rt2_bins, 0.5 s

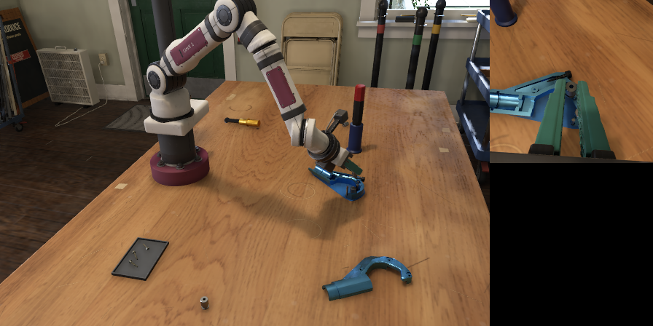R 492 -2 73, 43 62 -66, 80 -60 -3, 13. Camera 508 -885 581, -29 82 -49, 95 30 -5

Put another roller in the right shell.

0 131 119 119 132 121 124 254
